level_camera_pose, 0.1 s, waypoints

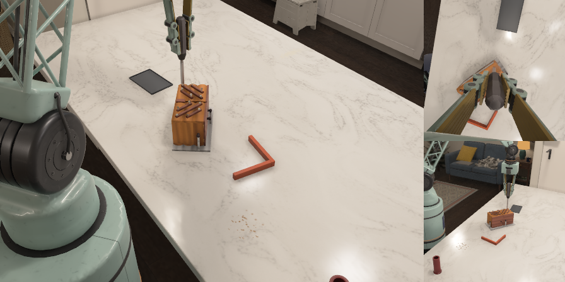R -93 565 1106, 0 100 1, 71 -1 70, 28. Base. Camera 822, 0 65 76, 100 0 0
R477641527500600501571499570028 B500500500

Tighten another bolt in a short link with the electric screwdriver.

R477641527500600501572500569000
